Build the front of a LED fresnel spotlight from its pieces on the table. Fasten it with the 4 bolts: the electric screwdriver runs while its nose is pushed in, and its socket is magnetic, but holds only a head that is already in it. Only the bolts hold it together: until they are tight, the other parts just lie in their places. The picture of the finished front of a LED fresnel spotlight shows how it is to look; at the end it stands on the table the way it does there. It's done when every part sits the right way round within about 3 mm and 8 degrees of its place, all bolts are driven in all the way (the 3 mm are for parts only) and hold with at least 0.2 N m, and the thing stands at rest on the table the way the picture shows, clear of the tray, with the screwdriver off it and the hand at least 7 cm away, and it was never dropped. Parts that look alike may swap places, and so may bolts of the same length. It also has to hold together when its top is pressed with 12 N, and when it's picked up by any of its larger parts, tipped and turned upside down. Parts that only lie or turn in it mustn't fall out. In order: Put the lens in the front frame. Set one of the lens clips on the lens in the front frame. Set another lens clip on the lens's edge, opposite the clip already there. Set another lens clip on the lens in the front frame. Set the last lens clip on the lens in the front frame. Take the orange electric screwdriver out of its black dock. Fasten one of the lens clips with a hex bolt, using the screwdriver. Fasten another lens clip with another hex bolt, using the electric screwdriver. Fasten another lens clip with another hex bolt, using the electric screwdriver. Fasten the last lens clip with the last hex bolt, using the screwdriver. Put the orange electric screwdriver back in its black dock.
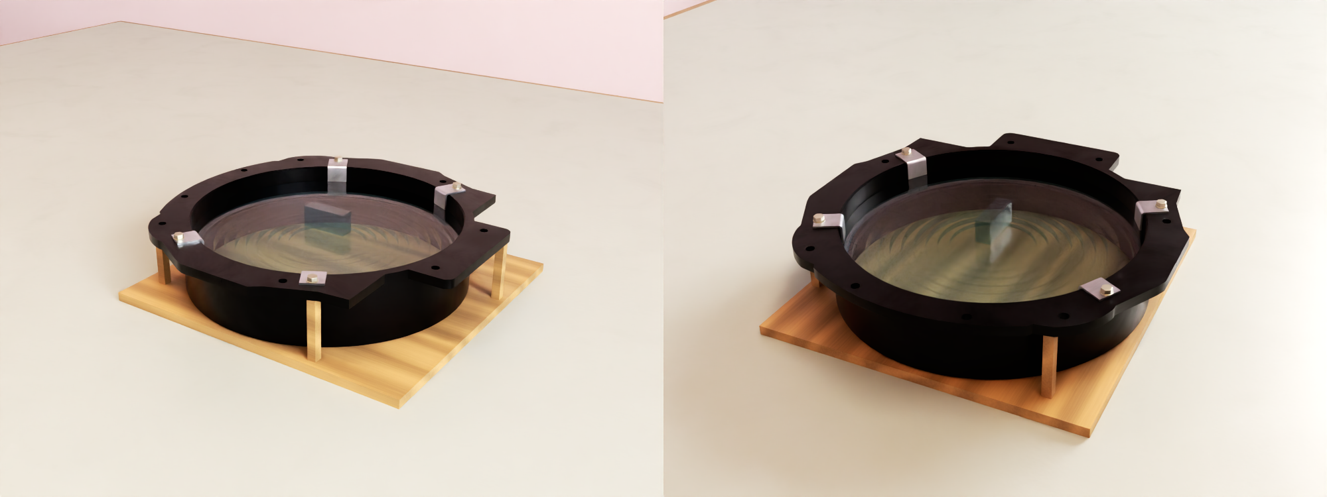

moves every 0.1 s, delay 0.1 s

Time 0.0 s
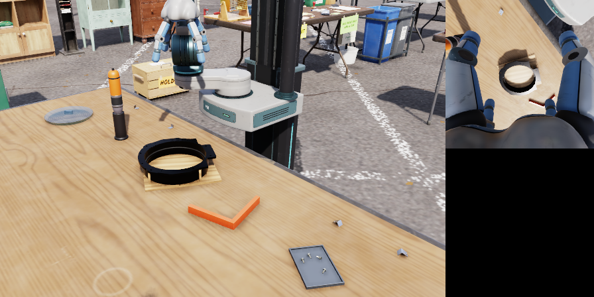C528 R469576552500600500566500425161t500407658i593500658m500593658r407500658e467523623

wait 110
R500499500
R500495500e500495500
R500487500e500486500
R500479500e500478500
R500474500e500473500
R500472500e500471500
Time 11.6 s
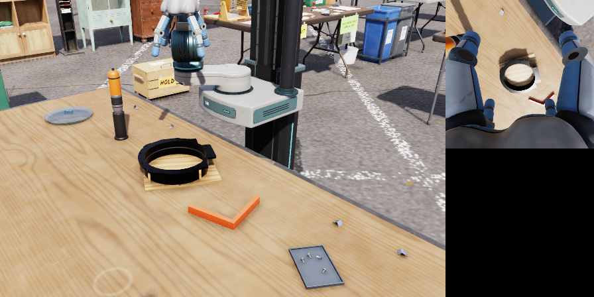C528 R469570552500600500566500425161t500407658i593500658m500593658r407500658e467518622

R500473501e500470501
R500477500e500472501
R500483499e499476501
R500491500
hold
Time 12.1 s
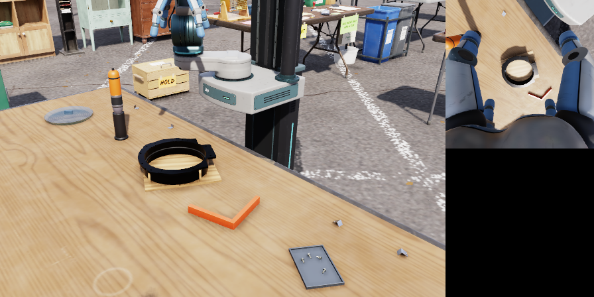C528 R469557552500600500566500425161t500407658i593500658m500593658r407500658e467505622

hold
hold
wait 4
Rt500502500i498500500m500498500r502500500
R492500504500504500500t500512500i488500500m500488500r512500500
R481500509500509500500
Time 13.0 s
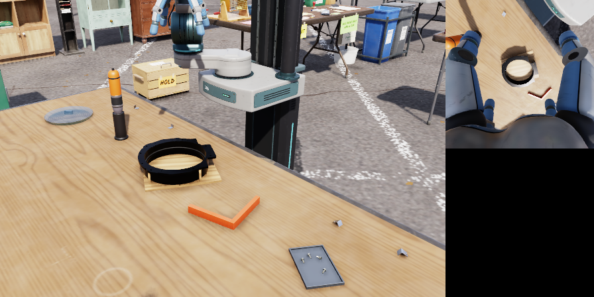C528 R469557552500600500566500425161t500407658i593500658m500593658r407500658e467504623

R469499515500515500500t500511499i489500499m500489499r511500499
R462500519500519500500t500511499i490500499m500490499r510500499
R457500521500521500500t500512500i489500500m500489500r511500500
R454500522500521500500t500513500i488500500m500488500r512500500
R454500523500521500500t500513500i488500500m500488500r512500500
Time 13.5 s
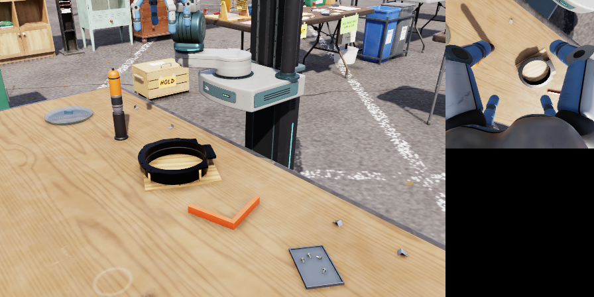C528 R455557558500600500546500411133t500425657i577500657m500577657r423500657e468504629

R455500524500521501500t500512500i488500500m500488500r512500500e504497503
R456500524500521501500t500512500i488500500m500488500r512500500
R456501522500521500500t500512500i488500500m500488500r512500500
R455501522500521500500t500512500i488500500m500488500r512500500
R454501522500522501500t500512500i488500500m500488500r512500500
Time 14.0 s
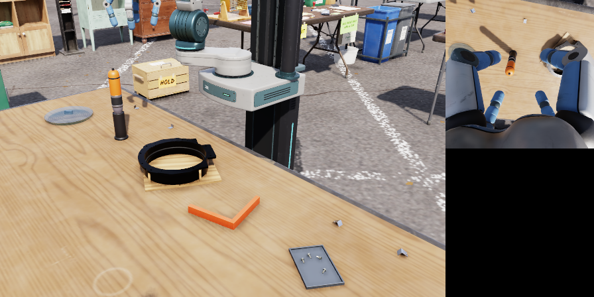C528 R430556571501600500508500400095t500445657i559500658m500559658r441500658e469503630

R454501522501522501500t500511500i488500500m500488500r512500500
R455501523501522501500t500505500i488500500m500488500r512500500
R456501523500521501500t500503500i495500500m500495500r505500500
R456501523500521501500
R457502522500521501500t500508498i490500497m500490497r510500497
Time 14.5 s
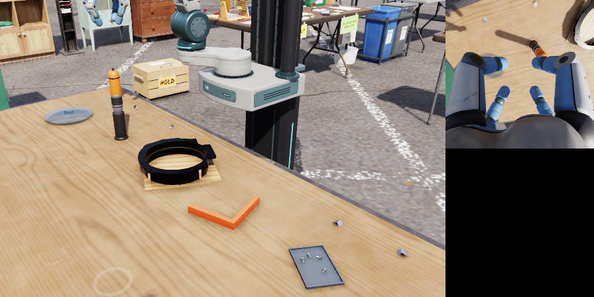C528 R404556584501600500464501407062t500460657i541500658m500541658r459500658e461504625

R457505522500521501500t500514496i480500494m500480494r520500494
R462513520500521501500t500499500i499500500m500499500r501500500
R467524517500522501500
R471533515500522501500
R474538513500521501500t500497501
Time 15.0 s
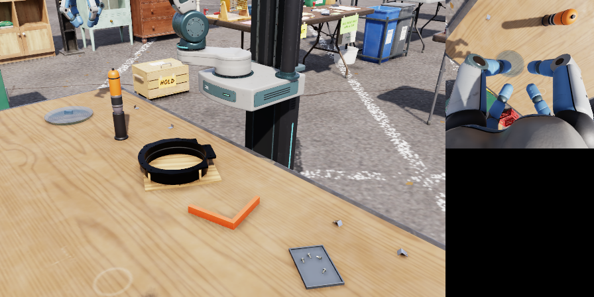C528 R384561594501600500434501425045t500467656i531500655m500531655r469500655e448507622

R476541513500521501500
R477542512500521501500
R476542511500521501500e479512503
R476542511500521501500
R476542511500521501500
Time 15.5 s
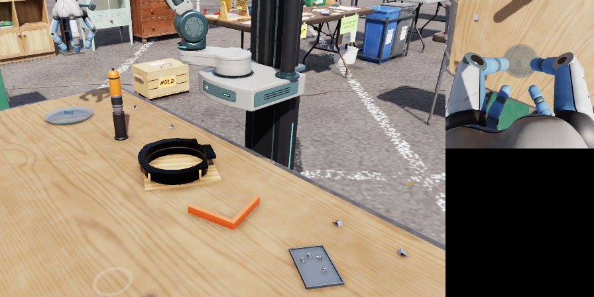C528 R369584602501600500408501461058t500462657i538500657m500538657r462500657e437512623

R476542508500521501500
R475541508500521501500
R475541510500521501500
R476541511500521501500
R478540510500520501500
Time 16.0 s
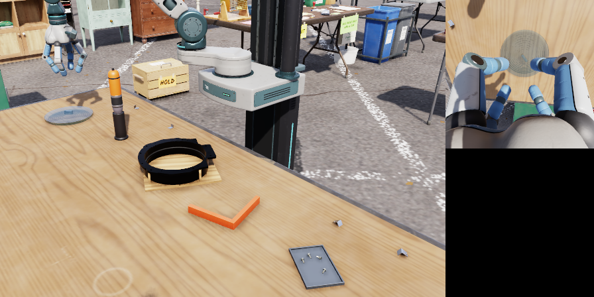C528 R356606608501600500400501500058t500462657i538500657m500538657r462500657e424522622

R483533507500516501500
R488523504500510501500
R494511501500505501500
R498504500
hold
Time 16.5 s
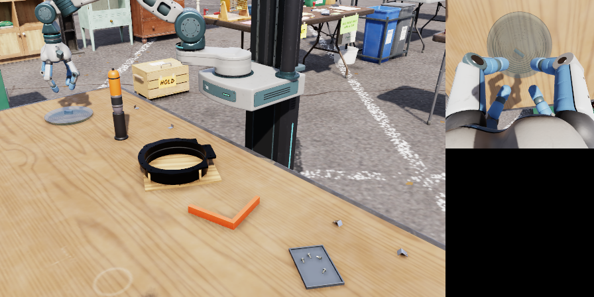C528 R348621612501600500403501525058t500462657i538500657m500538657r462500657e415532622

hold
hold
hold
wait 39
R501504499
R502512497500497500500
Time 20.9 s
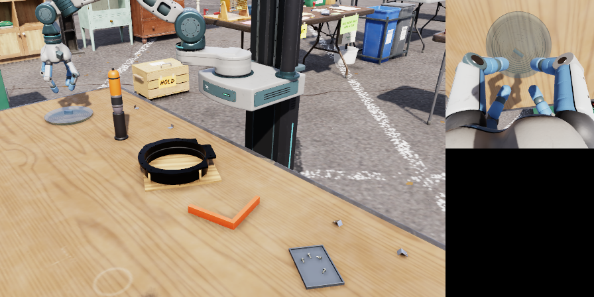C528 R348622611500600500403500525058t500462657i538500657m500538657r462500657e415532622

R504521495500495500500
R505527493500493500500
R505528493500493500500
R504527493500494500500
R503524495500495501500
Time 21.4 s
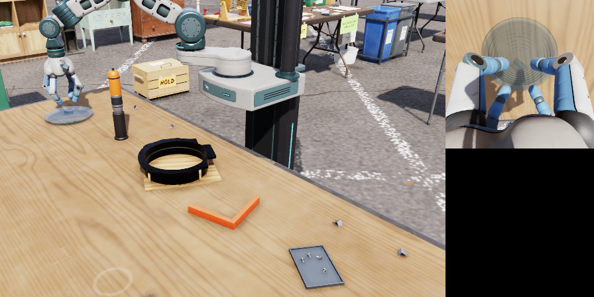C528 R350634608501600500401501515058t500462657i538500657m500538657r462500657e413535620

R502519497
R502515499
R501511500e498507503
R501508501
R501505501
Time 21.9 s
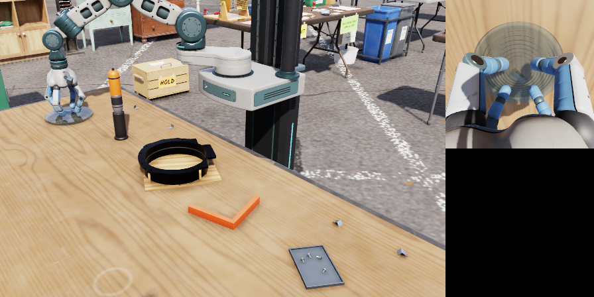C528 R351643607500600500401500512058t500462657i538500657m500538657r462500657e411539619

R500503499
hold
hold
Rt500505500i496500500m500496500r504500500
hold
Rt500505500i496500500m500496500r504500500
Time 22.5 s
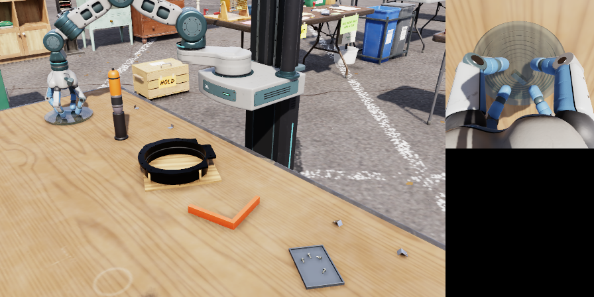C528 R351644607500600500401500512056t500463657i537500657m500537657r463500657e411540619

Rt500505500i496500500m500496500r504500500
Rt500505500i496500500m500496500r504500500
Rt500505500i496500500m500496500r504500500
Rt500505500i496500500m500496500r504500500
Rt500505500i496500500m500496500r504500500
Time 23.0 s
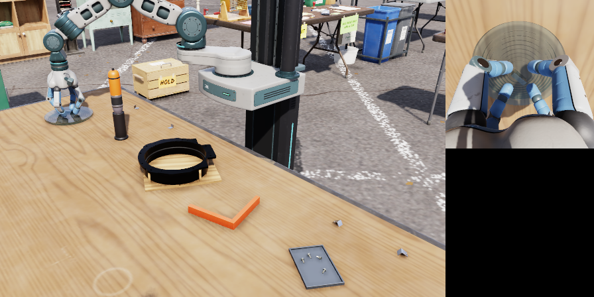C528 R351644607500600500401500512041t500471657i531500657m500531657r469500657e411540619

Rt500505500i496500500m500496500r504500500
Rt500505500i496500500m500496500r504500500
Rt500501500i496500500m500496500r504500500
Rt500499499i496500500m500496500r504500500
Ri496500500m500496500r504500500
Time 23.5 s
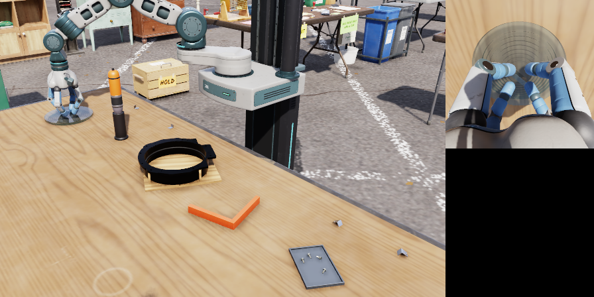C528 R351644607500600500401500512030t500477658i525500657m500525657r475500657e411540619

Ri496500500m500496500r504500500
Ri496500500m500501500r504500500
Rt500499500i496500500r504500500
Ri496500501r504500501
Ri496500500r504500500
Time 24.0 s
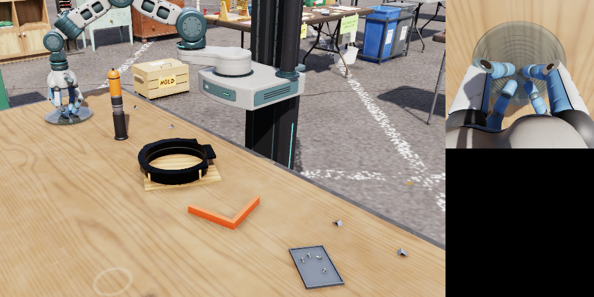C528 R351644607500600500401500512030t500475657i520500657m500524658r480500657e411540619

Ri495500500r505500500
Rt500499500i495500500r505500500
Ri495500500r505500500
Ri495500500r500500499
Ri495500500r499500499
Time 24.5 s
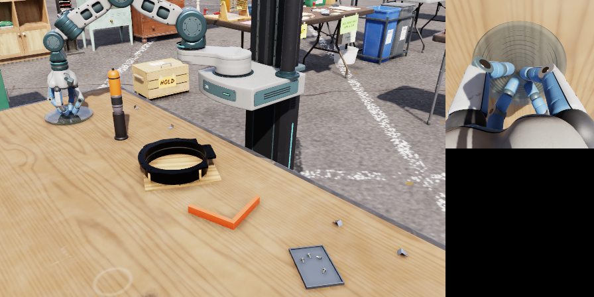C528 R351644607500600500401500512032t500474657i513500658m500525657r486500658e411540619

Rt500504498i493500496m500493497r509500496
Rt500515493i477500484m500476488r526500485
Rt500525486i464500470m500462475r540500471
R500498500t500526485i460500464m500459470r543500464
hold
Rt500524486
Ri461500465
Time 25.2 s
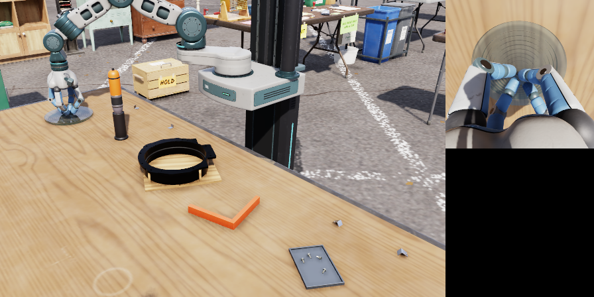C528 R351645607500600500401500512024t500478655i509500657m500521656r488500657e411540619

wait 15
Rm501460470
Rm501460470
Rm501460470
Rm501460470
Rm501460470
Rm501460470
Rm501460470
R501494500m501460470r542501464
R501489500m501460470
R501484495499499500500m501460470
R502482487i461501466m501460470
R504481474500498500500m501460470
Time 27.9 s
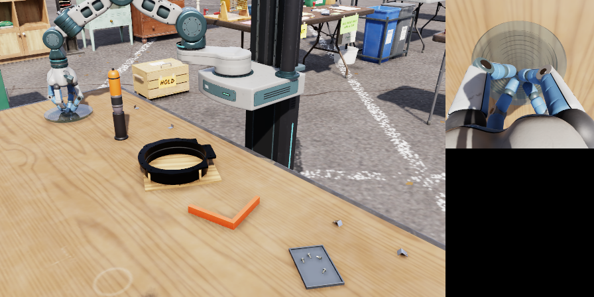C528 R351642607500600500401500512024t500478655i509500656m500521656r488500657e412538619

R505480463i461501466m501460470
R506480456500497500500i461501466m501460470
R506480454500497500500t500523487i461501466m501460470
R507481453500497500500i461501466m501460470
R508481452500497500500i461501466m501460470
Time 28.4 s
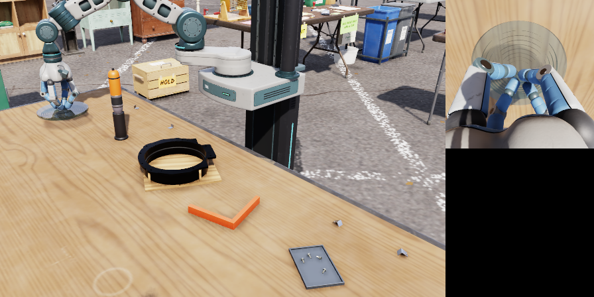C528 R354632587500600500400500507024t500478655i509500657m500521656r488500657e415534609

R508480452500497500500i461501466m501460470r542501463
R508480453500497500500i461501466m501460470r542501463
R507481454500497500500i461501466m501460470r542501463e505504475
R508482455500497500500i461501466m501460470r542501463
R514486458500497500500i461501466m501460470r542501463
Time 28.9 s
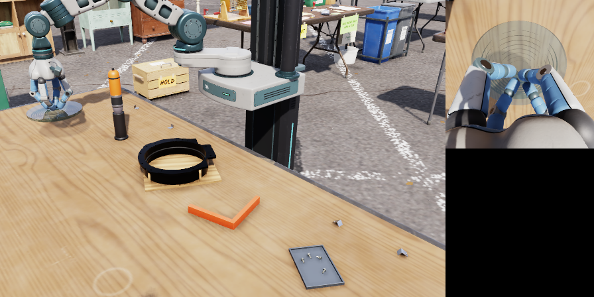C528 R358622561500600500400500501024t500478655i509500657m500521656r488500657e418533594

R521489460500497500500i461501466m501460470r543501463
R529493462500496500500i461501466m501460470r543501463
R535496465500496500500i461501466m501460470r543501463
R537497467500497500500i461501466m501460470r542501463
R537497467499497500500i461501466m501460470r542501463
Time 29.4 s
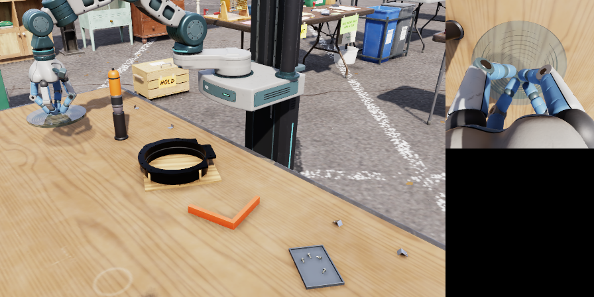C528 R371618540500600501400500495024t500478655i509500657m500521656r488500657e425531583

R537497467499497500500i461501466m501460469r542501463
R538497467500497500500i461501466m502460469r543501463e517497486
R539498467500497500500i461501466m502460469r543501463
R538498468500497499500i461501466m502460470r543501463
R539498468500497499500i461501466m502460470r543501463
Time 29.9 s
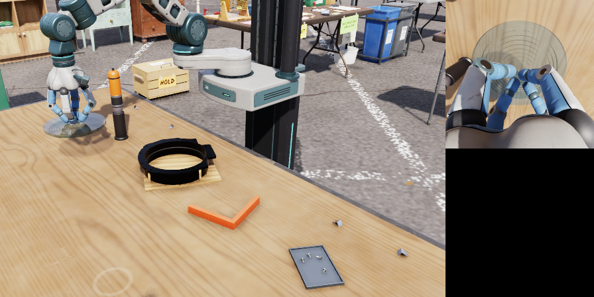C528 R389618524500600500400500490024t500478655i509500657m500521656r488500657e435528575

R541499468500497500500i461501466m502460469r543501463
R543498475500497500500i461501466m502460469r543501463
R545497483500497500500i461501466m502460469r543501463
R547497491499497500500i461501466m502460469r543501463
R550497495499496500500i461501466m502460469r543501462
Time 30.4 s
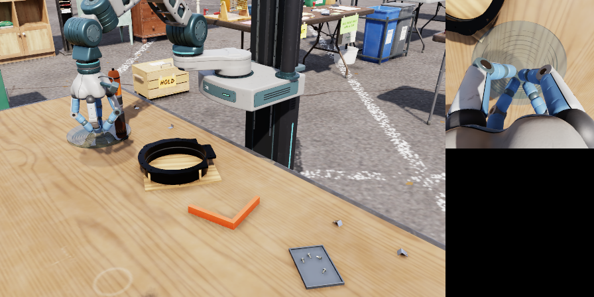C528 R414618508500600501401500484024t500478655i509500657m500521656r488500657e445525567

R550498499500496499500i461501466m502460469r543501462
R550498500500497499500i461501466m502460469r543501462
R550499500500497500500i461501466m502460469r543501462
R551499499500497500500i461501466m502460469r543501462
R550499499501497500500i461501466m502460469r543501462e519497501
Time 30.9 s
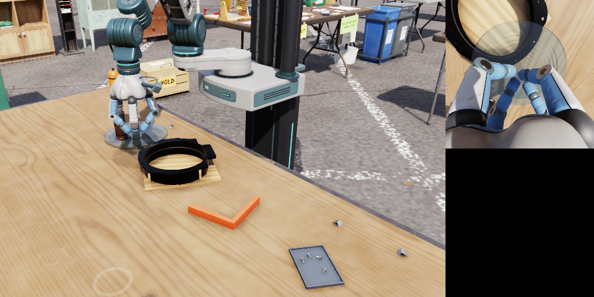C528 R441619507500600500402500478024t500478655i509500657m500521656r488500657e457518569

R546499499500497499500i461501466m502460469r543501462
R538501501500498499500i461501466m502460469r543501462
R529505500500498500500i461501466m502460469r543501462
R517507500i461501466m502460469r543501462
R506505501i461501466m502460469r543501462
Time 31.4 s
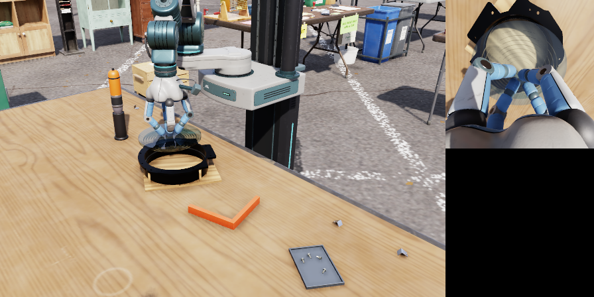C528 R463621507500600500404500474024t500478655i509500657m500521656r488500657e466517568

R501502501500500499500i461501466m502460469r543501462
Ri461501466m502460469r543501462
Ri461501466m502460469r543501462
Ri461501466m502460469r543501462
Ri461501466m502460469r543501463
Ri461501466m502460469r543501463
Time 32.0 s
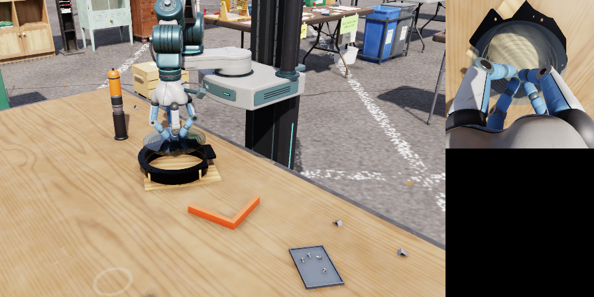C528 R465623507500600500404500473024t500478655i509500657m500521656r488500657e467517567

Ri461501466m502460469r543501463
Rt501522488i461501466m502460469r543501462
Ri461501466m502460469r543501462
Ri461501466m502460469r542501462
Ri461501466m502460469r542501463
Ri461501466m503460469r542501463
Ri461501466m503460469r542501463
Ri461501466m503460469r542501463
Ri461501466m503460469r542501463
Ri461501466m503459469r542501463
Ri461501466m503459469r542501463
Ri461501466m503459469r542501463
Ri461501466m503459468r542501462
Rt501522488i461501466m503459468r542501462
Rt501522488i461501466m503459468r542501462
Rt501522488i461501465m503459468r542501462
Rt501522488i461501465m503459468r542501462
Rt501522488i461501465m503459468r542501462
Rt501522488i461501465m503459468r542501462
Rt501522488i461501465m503459468r542501462
Rt501522488i461501465m503459468r542501462
Rt501522488i461501465m503459468r542501462
Rt501522488i461501465m503459468r542501462
Rt501522488i461501465m503459468r542501462
Rt501522488i461501465m503459468r542501462
Rt501522488i461501465m503459468r542501462
Rt501522488i461501465m503459468r542501462
Rt501522488i461501465m503459468r542501462
Rt501522488i461501465m503459467r542501462
Rt501522488i461501465m503459467r542501462
Rt501522488i461501465m503459467r542501462
Rt501522488i461501465m503459468r542501462
Rt501522488i461501465m503459468r542501462
Rt501522488i461501465m503459467r542501462
Rt501522488i461501465m503459467r542501462
Rt501522488i461501465m503459467r542501462
Ri461501465m503459467r542501462
Ri461501465m503459467r542501462
Ri461501465m503459467r542501462
Ri461501465m503459467r542501462
R500500501i461501465m503459467r542501462
R500503501499500501500i461501465m503459467r542501462
R500506501497501502500i461501465m503459467r542501462
R500507501496501502500t501521489i461501465m503459468r542501463
R500508501496501501500t501521489i461501465m503459468r542501463
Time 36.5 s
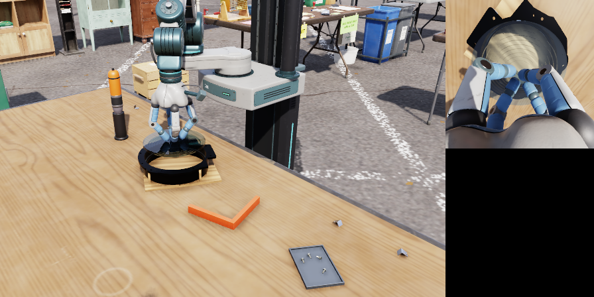C528 R465624507499600499404499473024t500478655i509500657m500521656r488500657e467518567

R500508500496501501500t501521489i461501465m503459468r542501463
R500507500496500502500t501521489i461501465m503459468r542501463
R501504500497500501500t501521489i460501465m503459468r542501463
R501501500t501521489i460501465m503459468r542501463
Rt501521489i460501465m503459468r542501463
